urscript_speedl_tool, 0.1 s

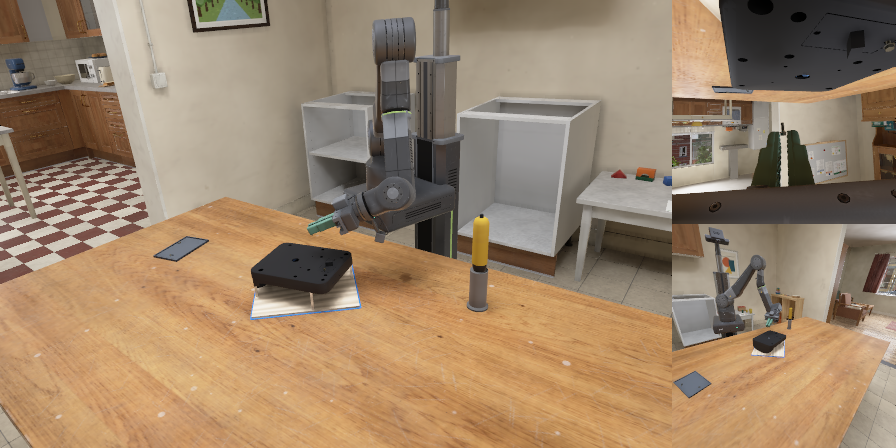R -93 470 1064, -91 39 14, -13 5 -99, 6. Base. Camera 630, -3 40 92, 100 8 0

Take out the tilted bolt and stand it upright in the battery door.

speedl(in_tool([0.101, 0.058, -0.079, -0.66, -0.21, -0.13]), a=5)
rq_move(245)
set_base([0.000, 0.000, 0.00])
